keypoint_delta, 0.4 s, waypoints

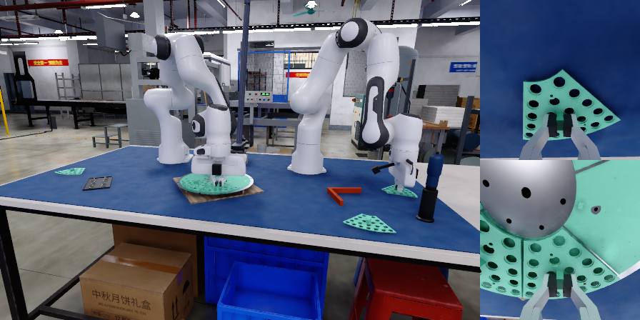R -76 335 975, 0 100 0, 100 0 -9, 7. L 628 361 1016, 0 100 0, 24 0 97, 7. Camera 380, 0 24 97, 100 -1 0

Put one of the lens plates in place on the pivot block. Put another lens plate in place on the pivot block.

R500500500490500501510500499 L500500500498500493502500507
